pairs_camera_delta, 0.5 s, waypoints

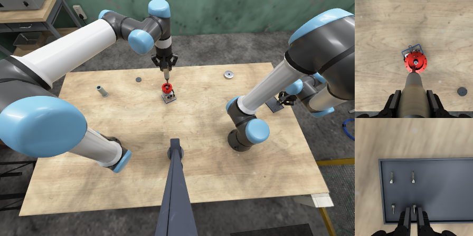R 739 -114 925, -1 38 92, -42 -84 34, 9. L -64 -281 716, 0 37 93, -100 6 -2, 37. Camera 839, 0 -38 -92

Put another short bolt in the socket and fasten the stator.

R: position x=+0 y=+0 z=+0 grip=-5 | L: position x=+0 y=+2 z=+3 rotation rx=-0.4 ry=+0.0 rz=+0.1 grip=-10
